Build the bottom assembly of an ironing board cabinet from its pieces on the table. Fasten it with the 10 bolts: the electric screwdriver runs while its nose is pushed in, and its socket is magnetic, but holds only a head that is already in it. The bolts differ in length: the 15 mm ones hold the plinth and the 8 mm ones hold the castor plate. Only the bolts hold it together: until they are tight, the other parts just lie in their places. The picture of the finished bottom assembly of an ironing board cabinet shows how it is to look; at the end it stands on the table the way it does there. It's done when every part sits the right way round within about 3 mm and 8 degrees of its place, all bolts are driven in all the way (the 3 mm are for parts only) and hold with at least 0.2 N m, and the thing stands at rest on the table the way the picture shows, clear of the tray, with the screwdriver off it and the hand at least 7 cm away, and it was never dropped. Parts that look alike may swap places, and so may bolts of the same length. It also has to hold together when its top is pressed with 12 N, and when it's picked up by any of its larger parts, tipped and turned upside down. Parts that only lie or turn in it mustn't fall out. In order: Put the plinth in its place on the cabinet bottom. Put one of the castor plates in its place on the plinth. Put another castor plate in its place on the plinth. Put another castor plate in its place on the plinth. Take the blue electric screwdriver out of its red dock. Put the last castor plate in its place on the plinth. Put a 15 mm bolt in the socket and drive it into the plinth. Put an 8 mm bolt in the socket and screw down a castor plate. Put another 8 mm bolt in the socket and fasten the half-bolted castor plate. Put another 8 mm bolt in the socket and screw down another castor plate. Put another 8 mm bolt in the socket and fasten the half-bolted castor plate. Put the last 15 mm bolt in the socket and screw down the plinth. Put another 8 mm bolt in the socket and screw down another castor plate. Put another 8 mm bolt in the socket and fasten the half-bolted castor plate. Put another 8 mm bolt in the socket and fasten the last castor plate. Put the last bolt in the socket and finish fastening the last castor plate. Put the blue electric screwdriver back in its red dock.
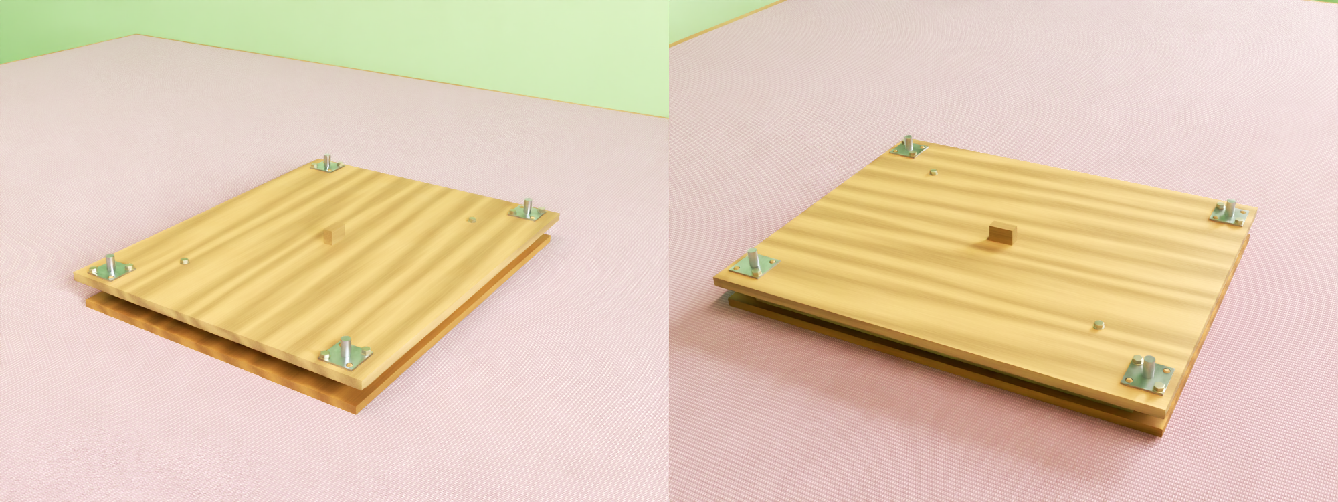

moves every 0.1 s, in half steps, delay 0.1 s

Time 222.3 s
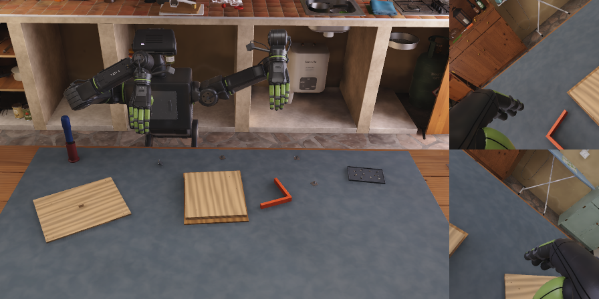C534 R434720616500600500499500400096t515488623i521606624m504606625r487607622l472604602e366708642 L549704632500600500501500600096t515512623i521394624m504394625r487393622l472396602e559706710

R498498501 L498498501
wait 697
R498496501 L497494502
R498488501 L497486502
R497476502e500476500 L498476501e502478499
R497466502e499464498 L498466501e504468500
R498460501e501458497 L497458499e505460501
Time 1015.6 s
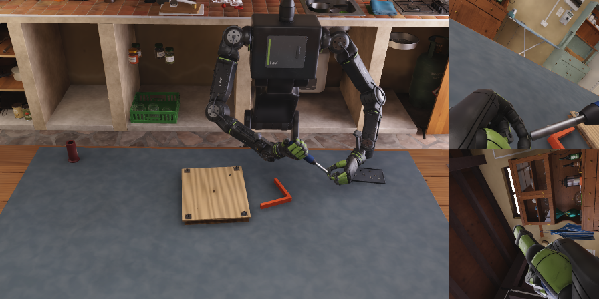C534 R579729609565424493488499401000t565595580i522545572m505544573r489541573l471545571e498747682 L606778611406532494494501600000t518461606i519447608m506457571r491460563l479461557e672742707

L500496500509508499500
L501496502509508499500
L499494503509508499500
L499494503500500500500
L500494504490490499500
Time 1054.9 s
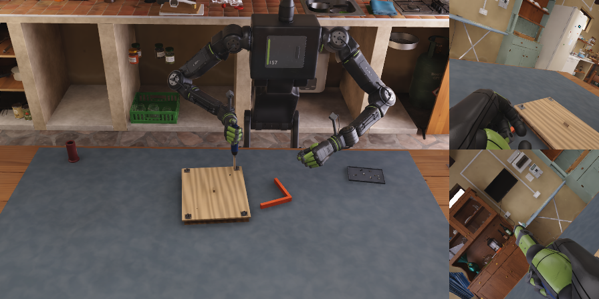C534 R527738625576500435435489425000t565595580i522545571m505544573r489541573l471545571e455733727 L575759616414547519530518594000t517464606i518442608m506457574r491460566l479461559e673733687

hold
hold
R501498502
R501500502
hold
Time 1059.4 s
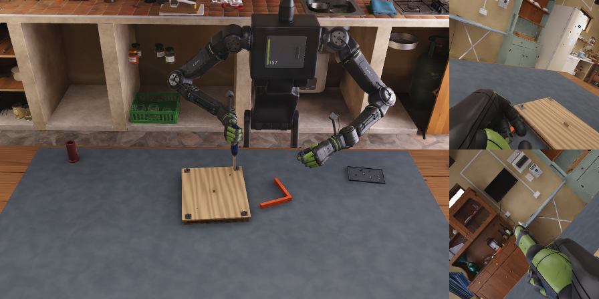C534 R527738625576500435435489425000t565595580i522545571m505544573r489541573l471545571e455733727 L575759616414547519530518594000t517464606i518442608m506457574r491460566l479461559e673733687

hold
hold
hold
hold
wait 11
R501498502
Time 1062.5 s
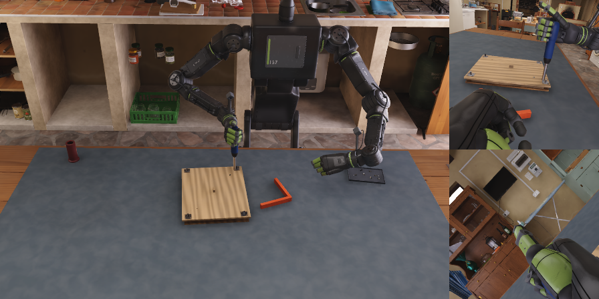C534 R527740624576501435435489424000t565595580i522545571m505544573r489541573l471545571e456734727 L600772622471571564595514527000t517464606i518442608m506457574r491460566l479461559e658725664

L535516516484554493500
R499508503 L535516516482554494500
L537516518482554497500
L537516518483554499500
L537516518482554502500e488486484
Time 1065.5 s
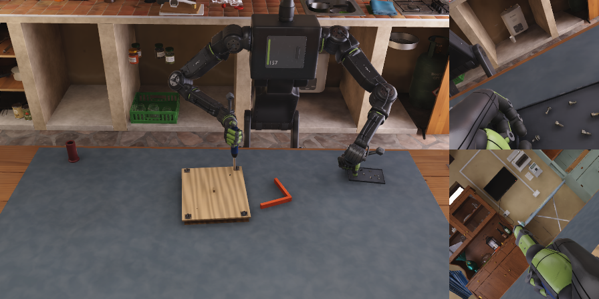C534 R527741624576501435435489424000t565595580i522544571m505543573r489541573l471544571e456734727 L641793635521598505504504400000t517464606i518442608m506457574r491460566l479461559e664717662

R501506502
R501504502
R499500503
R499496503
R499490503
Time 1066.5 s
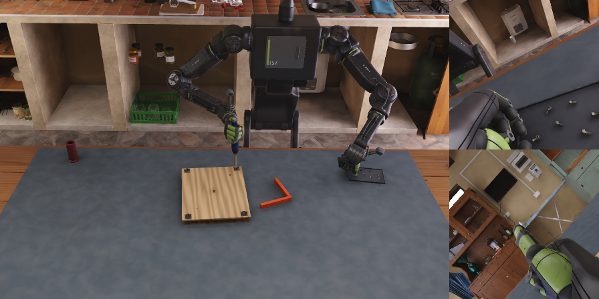C534 R527735624576499435435490425000t565595580i522544571m505543573r489541573l471544571e454733726 L640793635521598505504504400000t517464606i518442608m506457574r491460566l479461559e664717662

R500488500
hold
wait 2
R500498504
hold
hold
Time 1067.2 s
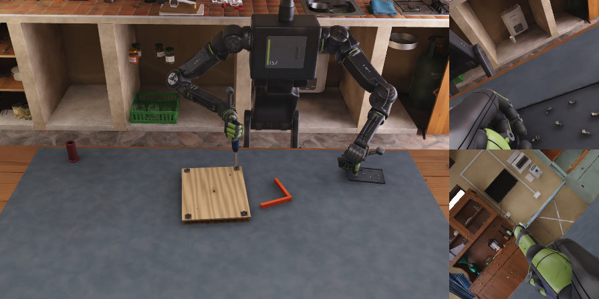C534 R527734624576499435435490425000t565595580i522544571m505543573r489541573l471544571e454732726 L640793635521598505504504400000t517464606i518442608m506457574r491460566l479461559e664717662

R501498502501500502500
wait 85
L501500502
L504502502
L506504506498502501500
L509506506498506501500
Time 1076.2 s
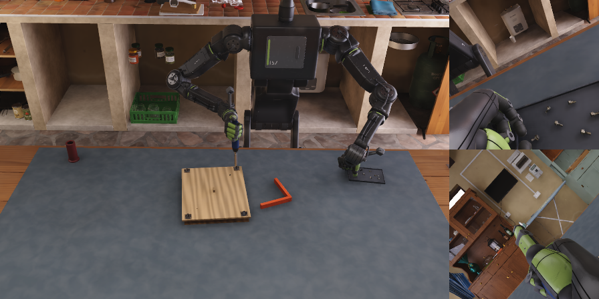C534 R527734624576499435435490425000t565595580i522544571m505543573r489541573l471544571e454732726 L641794635521598504504504400000t517464606i518442608m506457574r491460566l479461559e665717663

R499496503 L509510506
L506510506500502500500
L503510505
L502508503
L501508502
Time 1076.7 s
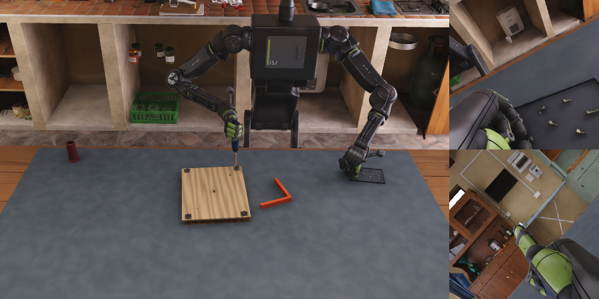C534 R527734624576499435435490425000t565595580i522544571m505543573r489541573l471544571e454732726 L642797636521598504501504400000t517464606i518442608m506457574r491460566l479461559e664718663

hold
L499502503
hold
R501498502
hold
hold
hold
hold
hold
hold
Lt499500501
hold
hold
hold
hold
hold
hold
hold
Lt499501501
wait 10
Lt500496500i501505500
hold
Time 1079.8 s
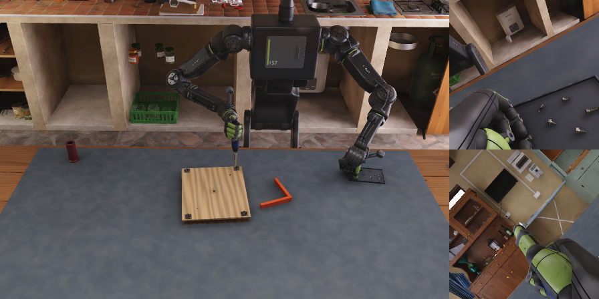C534 R527734624576499435435490425000t565595580i522544571m505543573r489541573l471544571e454732726 L642797635521598503502503400000t518463606i518443608m506457574r491460566l479461559e664718663

Lt500496500i501505500
Lt500497501i500503500
Lt500501500i500501499
Lm500500499r500500499l500500499
Lr499500498
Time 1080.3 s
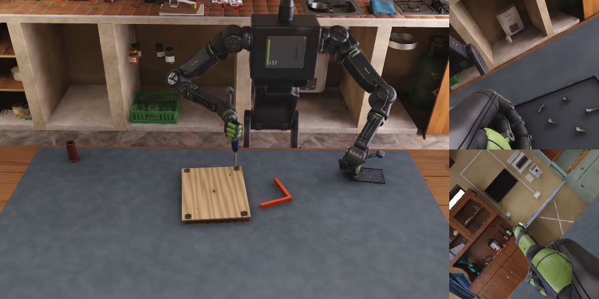C534 R527734624576499435435490425000t565595580i522544571m505543573r489541573l471544571e454732726 L642798635521598504501503400000t518460606i519447608m506457574r491460566l479461559e664719663

Lm500500498
hold
hold
Ll501500499
hold
hold
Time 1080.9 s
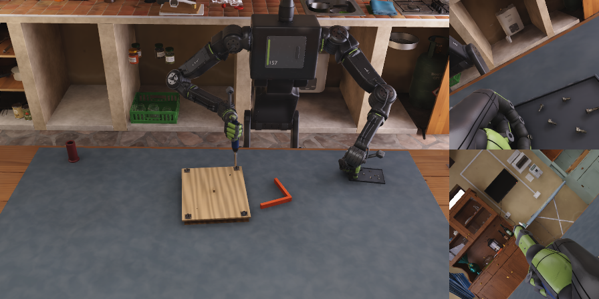C534 R527734624576499435435490425000t565595580i522544571m505543573r489541573l471544571e454732726 L642798636521598504501503400000t518460605i519447607m506457572r490460564l479460558e664719663

hold
hold
hold
hold
hold
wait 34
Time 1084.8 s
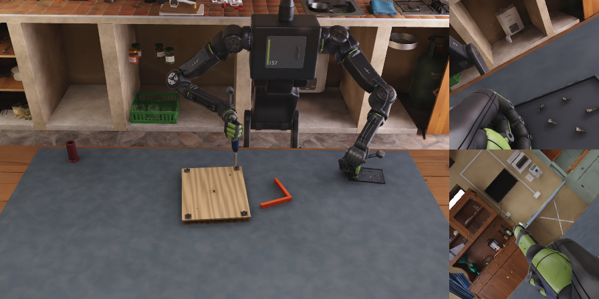C534 R527734624576499435435490425000t565595580i522544571m505543573r489541573l471544571e454732726 L642798636521598504501503400000t518460605i519447607m506457571r490459563l479460557e664719663

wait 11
Lm500500499r500499499
Lt500499500r500499498l500500499
Lm500500498
hold
hold
L501498502
L501496502
L501492502i500501500
L501490502
L499492503
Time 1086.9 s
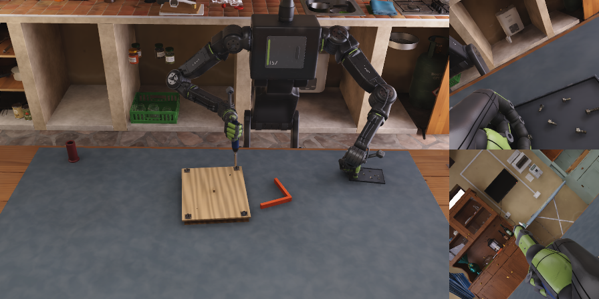C534 R527734624576499435435490425000t565595580i522544571m505543573r489541573l471544571e454732726 L642797636521598504501504400000t518460606i519447608m506457570r490459563l478460557e664718663

Lt500499499
L501496502
hold
L501498502
hold
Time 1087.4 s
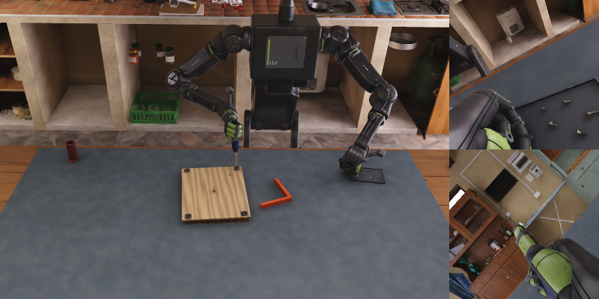C534 R527734624576499435435490425000t565595580i522544571m505543573r489541573l471544571e454732726 L642796636521598504501504400000t518460606i519447608m506457570r490459563l478460557e665718663

hold
hold
L501494502
L501488502
hold
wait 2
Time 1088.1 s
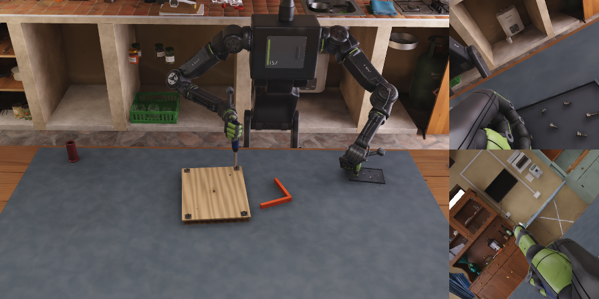C534 R527734624576499435435490425000t565595580i522544571m505543573r489541573l471544571e454732726 L642795636521598504501504400000t518460606i519447608m506457570r490459563l478460557e665717663

L498496501
hold
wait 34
R501492502 L501496502
R504486502500498500500 L500492500500496500500
R513478502498494497500 L497490499500488500500
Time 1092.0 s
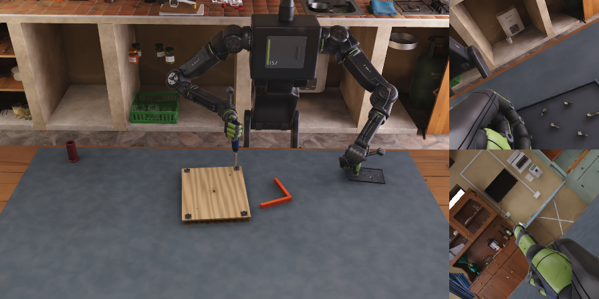C534 R527733624576499435435490425000t565595580i522544571m505543573r489541573l471544571e454732725 L642795636521598504501504400000t518460606i519447608m506457570r490459563l478460557e665717663

R521472499498490492500 L495490496500482500500
R532466499497486488500 L492490495500472500500
R541460498498482485500 L489488493500464500500
R546458495496478482500 L488490491500458500500
R548458494495476480500 L488492491500456500500
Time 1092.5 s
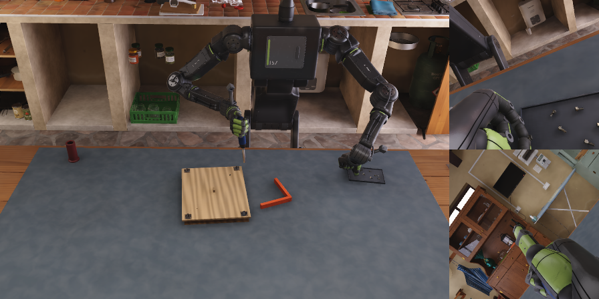C534 R536724624583488445444494417000t565595580i522544571m505543573r489541573l471544571e456735720 L640792634519598509526504404000t518460606i519447608m506457570r490459563l478460557e666717664

R549462491495474480500 L488494491500456500500
R549464489494474478500e540532473 L488494491500456500500e505498504
R548466487494476478500 L488494491500456500500
R548468487494476478500e565544479 L489492490498458501500
R547472485495476480500e552532466 L489494493498460501500
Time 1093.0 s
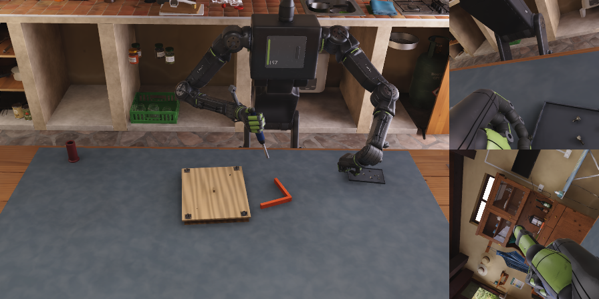C534 R548715621588469464462498407000t565595580i522544571m505543573r489541573l471544571e466743715 L636791631515598516560504420000t518460606i519447608m506457570r490459563l478460557e667718665

R548474482495476480500e513498433 L489494493500462500500
R546474479496476479500 L489494493502462499500
R543474478495474477500 L489494490502462499500
R546474479494474478500 L489494493502464499500
R549476477495474480500 L489494493503466498500
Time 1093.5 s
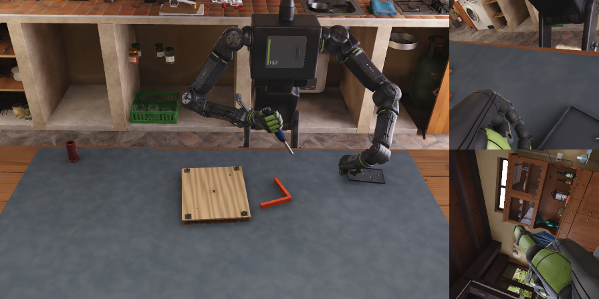C534 R562707616585448489486498401000t565595580i522544571m505543573r489540573l471544571e471740692 L633790629508597522586504450000t518460606i519447608m506457570r490459563l478460557e671719669

R550478474496476479500 L490494495506466499500
R547480474495476480500 L491494494508464498500
R542482477494480483500 L490494492510466496500
R533484482496484486500 L489494493511468498500
R523488488499488491500 L489494493512468500500
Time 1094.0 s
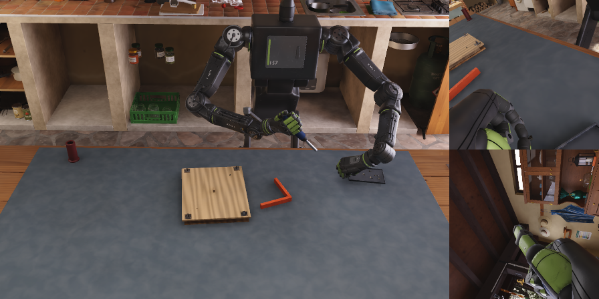C534 R575702609574433509506494400000t565595580i522544571m505543573r489540573l471544571e481734674 L630789626502595530598504480000t518460606i519447608m506457570r490459563l478460557e672720671

R515490493500492496500 L490494495511468498500e502498499
R506494499 L490494495511468498500
R498496501499500498500 L491496494512470500500
L491496494513470502500
L490494495511472503500
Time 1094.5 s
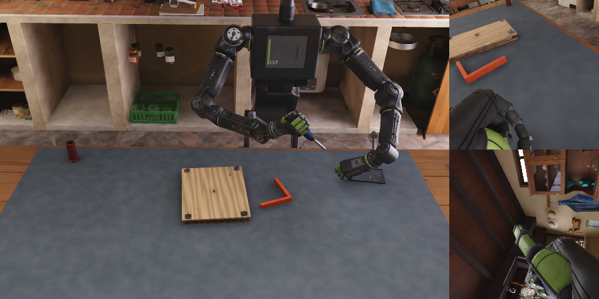C534 R577701607571430513511492401000t565595580i522544571m505543573r489540573l471544571e483733671 L627788625492591540599504510000t518460606i519447608m506457570r490459563l478460557e673720672

L491494494510472501500
L492496495510472501500
L492496495511472503500
L491496496509472504500
L491494496509472504500
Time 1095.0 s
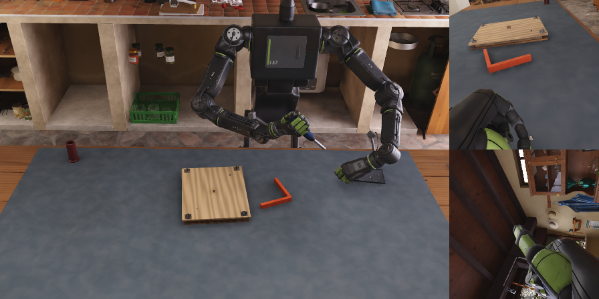C534 R577701607571430513511492401000t565595580i522544571m505543573r489540573l471544571e483733671 L625787623479586546593503536000t518460606i519447608m506457570r490459563l478460557e675721675

L491494496509472504500
L492496495509472506500
L493496497509472506500t500499500e509500511
L493496497509474506500
R499496503 L492494495509474506500
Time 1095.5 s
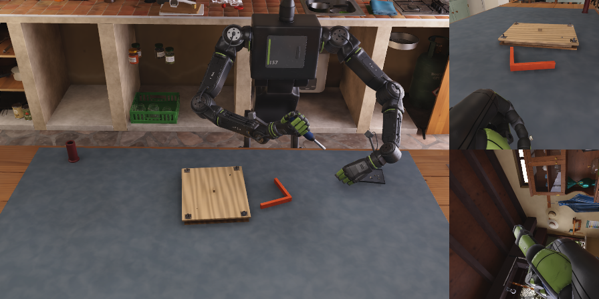C534 R577701607571430513511492401000t565595580i522544571m505543573r489540573l471544571e483733671 L622786621463581546580503559000t518460606i519447608m506457570r490459563l478460557e678721679

L492496498509472506500
L493496497507472507500
L493496497507472507500
L493494497507472507500
L492494498507474507500
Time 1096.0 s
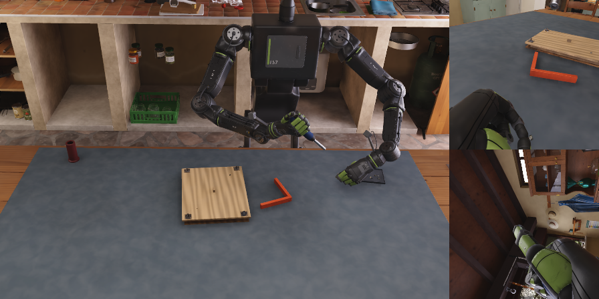C534 R577701607571430513511492401000t565595580i522544571m505543573r489540573l471544571e484733671 L621786619448575541564503577000t518460606i519447608m506457570r490459563l478460557e680722684

L492496498505476509500
L495496499504476507500
L493496500504476507500
L493496500502478508500
L493496500502480508500
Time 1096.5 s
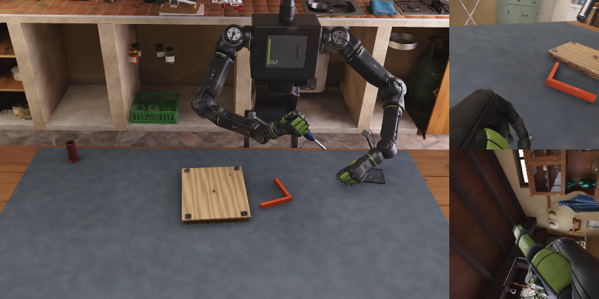C534 R577701607571430513511492401000t565595580i522544571m505543573r489540573l471544571e484733671 L618785618433568530543502590000t518460606i519447608m506457570r490459563l478460557e683724691

L493496500502480508500
L495496499502480508500e506500510
L493496500502482508500
L493496500501484506500
L496498500503484505500
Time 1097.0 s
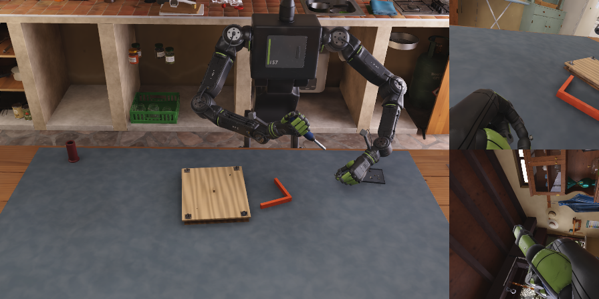C534 R577701607571430513511492401000t565595580i522544571m505543573r489540573l471544571e484733671 L616784617424562519526502597000t518460606i519447608m506457570r490459563l478460557e685724695

L496496500501484506500
L494496501501486506500
L493498500501486506500
L493498497501486506500
L492496498500488507500
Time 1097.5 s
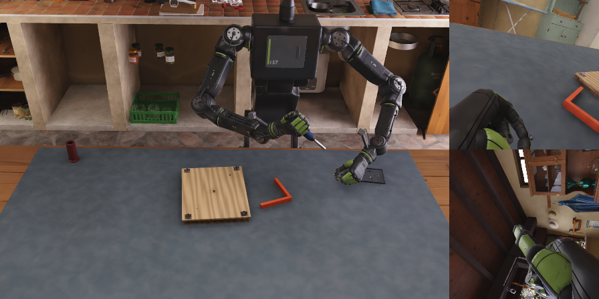C534 R577701607571430513511492401000t565595580i522544571m505543573r489540573l471544571e484733671 L615784616419557509512501599000t518460606i519447608m506457570r490459563l478460557e685726698

L493496500500490507500
L493496500501490509500
L490496499501490509500
L490496499500492507500
L491496496501494509500
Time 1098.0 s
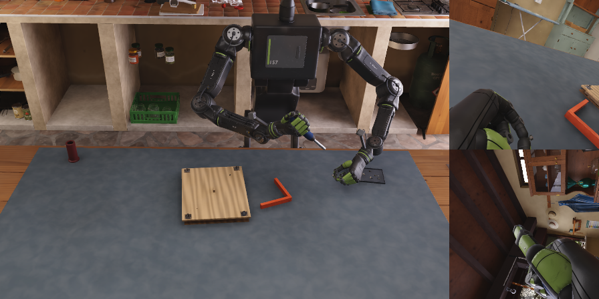C534 R577701607571430513511492401000t565595580i522544571m505543573r489540573l471544571e484733671 L613783615414551501502501600000t518460606i519447608m506457570r490459563l478460557e683729701

L491494496500494512500
L489494497500494512500
L488494496500494512500e482524509
L490494495500494512500
L488492496500496512500
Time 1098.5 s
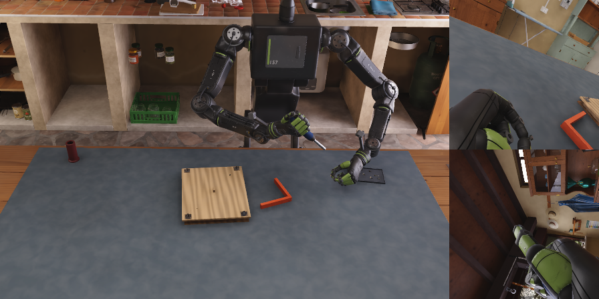C534 R577701607571430513511492401000t565595580i522544571m505543573r489540573l471544571e484733671 L611782613409542497497501600000t518460606i519447608m506457570r490459563l478460557e679735703

L488490496500498512500
L487490494500500512500e478522502
L489490497500500507500
L493492500500500504500
L496492500
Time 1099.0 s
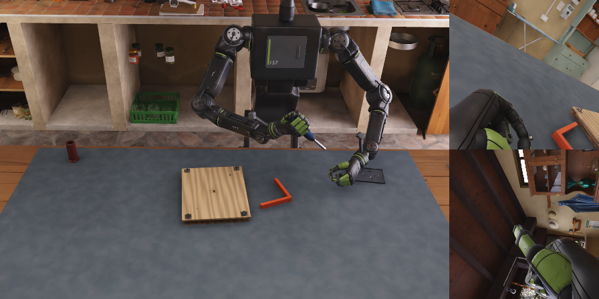C534 R577701607571430513511492401000t565595580i522544571m505543573r489540573l471544571e484733671 L608780611406533496495500600000t518460606i519447608m506457570r490459563l478460557e676738704

hold
hold
L499498503
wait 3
Lm500500501
L497494502
L497492502r500500501
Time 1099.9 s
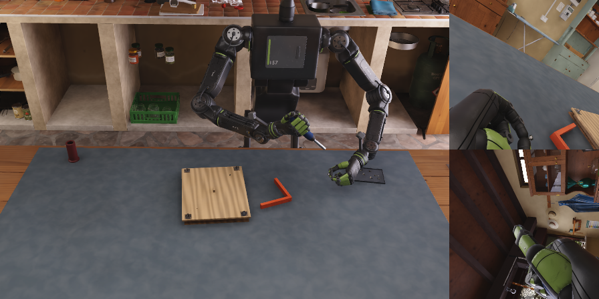C534 R577701607571430513511492401000t565595580i522544571m505543573r489540573l471544571e484733671 L608779611406533496495500600000t518460606i519447608m506457571r490459563l478460557e676738704

hold
hold
Ll500500501
hold
hold
Ll501500500
Lm500500501
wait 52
R498506501502504499500 L498496501498500501500
R500520500504508500500 L498496501499500503500
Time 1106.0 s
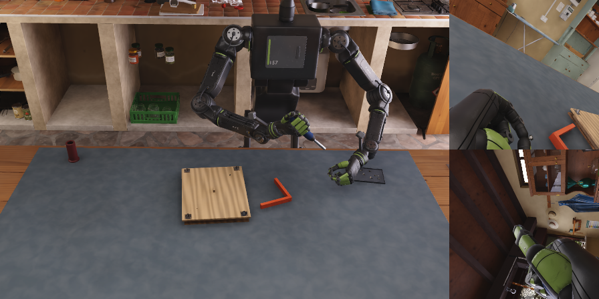C534 R577701607571430513510492401000t565595580i522544571m505543573r489540573l471544571e484734671 L607778611406533496495500600000t518460606i519447608m506457572r490459564l479460557e676738704

R504540500508516502500 L498496504500500504500
R508556498510522505500 L498494504500500507500
R510566496513524506500 L498492501499500510500e483518506
R511564495513522506500 L500490500500500512500
R511552495509518504500 L497492502500500512500
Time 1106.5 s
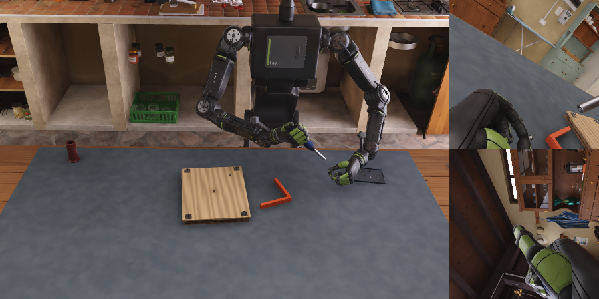C534 R579715605574433494494502400000t565595580i522544571m505543573r489540573l471544571e491744680 L607777611404526496495500600000t518460606i519447608m506457572r490459564l479460557e673741706

R513538499505512501500 L498492501499500510500e481514507
R514526501 L498494501500500507500
R512514504503502501500
R508506505
R505502504
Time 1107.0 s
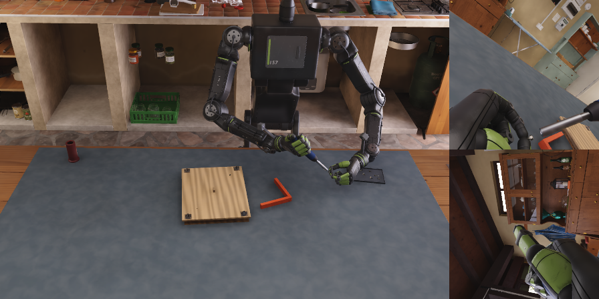C534 R583724604574434486486506401000t565595580i522544571m505543573r489540573l471544571e496747683 L607776611402520496495499600000t518460606i519447608m506457572r490459564l479460557e670743706

L498496504
hold
hold
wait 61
L498496501
L497494502
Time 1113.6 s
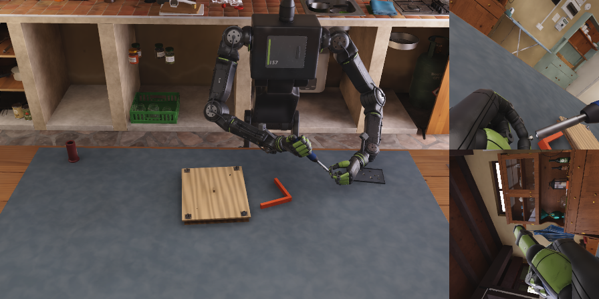C534 R584725604574434486486506401000t565595580i522544571m505543573r489540573l471544571e497747682 L607776611402520496495499600000t518460606i519447608m506457572r490459564l479460557e671743707

L497494502
L497494502501500502500
L497494502
L497494502
L497494502
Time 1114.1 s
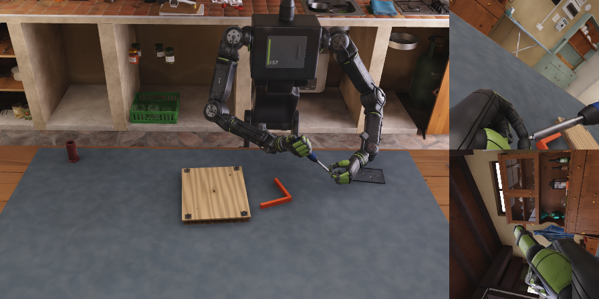C534 R584725604574434486486506401000t565595580i522544571m505543573r489540573l471544571e497747682 L607775611402519496496499600000t518460606i519447608m506457572r490459564l479460557e671743707

L497496502
L497496502499500498500
L497498502496496498500
L496498500499498498500
L494498501505506501500
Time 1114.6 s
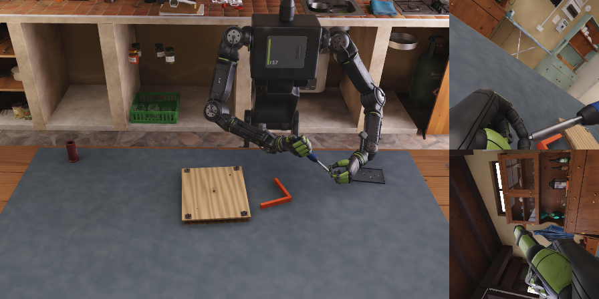C534 R584725605574434486486506401000t565595580i522544571m505543573r489540573l471544571e497747682 L606775611402520495494500600000t518460606i519447608m506457572r490459564l479460557e671743707

L496498500503504501500
L497500502495494499500
L497498502496496500500
L497498502505508501500
hold
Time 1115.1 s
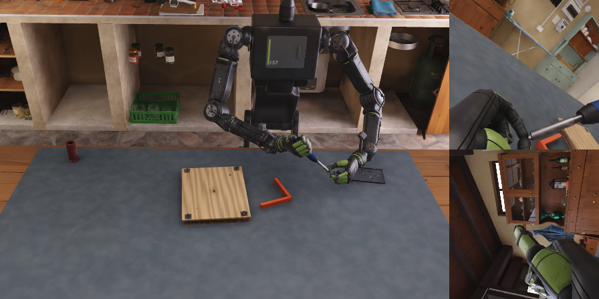C534 R584725605574434486486506401000t565595580i522544571m505543573r489540573l471544571e497747682 L605775611402519496495499600000t518460606i519447608m506457572r490459564l479460557e670744707

L498498501495494499500
L497498502492490498500
L495498503500498500500
L497496502507508500500
L500498500510510501500
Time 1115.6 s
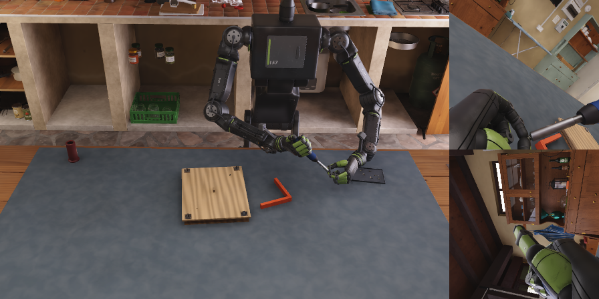C534 R584724605574434486486505401000t565595580i522544571m505543573r489540573l471544571e497747683 L605775611402520497496498600000t518460606i519447608m506457572r490459564l479460557e671743706

L500498500508510502500
L501496502507508500500
L501494502500500500500
L500494504492492498500
L499496505485486498500
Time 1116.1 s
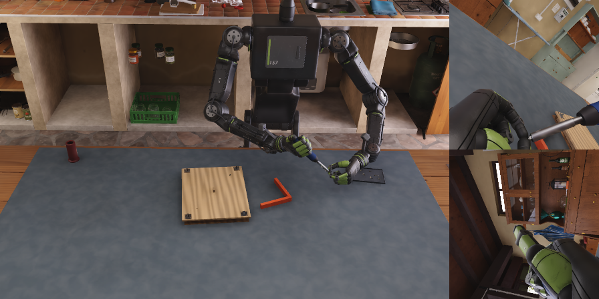C534 R584725604574434486486506401000t565595580i522544571m505543573r489540573l471544571e497747682 L606775611402519500499496600000t518460606i519447608m506457572r490459564l479460557e671742705

L499494503485482498500
L499496503493490500500
L499496503504506500500
L500496500512514500500
L500496500513514502500
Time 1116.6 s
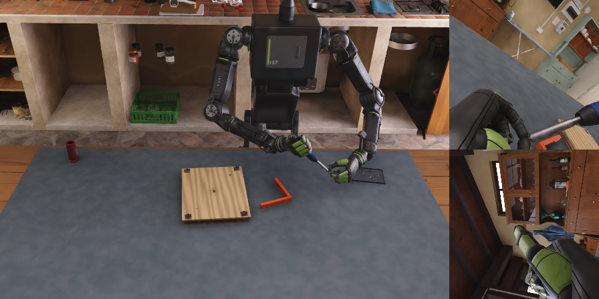C534 R584725605574434486486505401000t565595580i522544571m505543573r489541573l471544571e497747682 L606774611402520497496498600000t518460606i519447608m506457572r490459564l479460557e671742706

L499496503
L500496504496496500500
L498498504492492498500
L498502504e498502504
L498502501
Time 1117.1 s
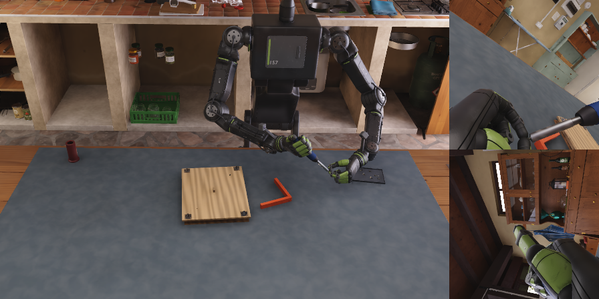C534 R584725605574434486486506401000t565595580i522544571m505543573r489541573l471544571e497747683 L606774611402520497496499600000t518460606i519447608m506457572r490459564l479460557e671742706

L500504500
L500504500
L504504502t500501500
L504504502t500501500
L502502503
